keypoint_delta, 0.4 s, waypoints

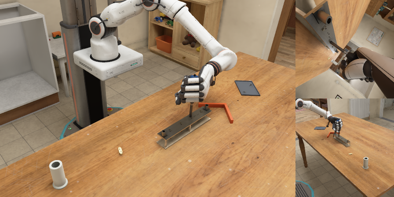R 100 556 885, -98 17 -8, 11 17 -98, 0, tips 49 92 145, 29 59 90, 8 56 91, -14 51 84, -32 49 80. Base. Camera 717, 1 55 84, 100 -1 0

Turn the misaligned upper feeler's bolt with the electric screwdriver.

R500500499500500501500500501t499501500i500501496m499511496r499511498l501507490 B500499500
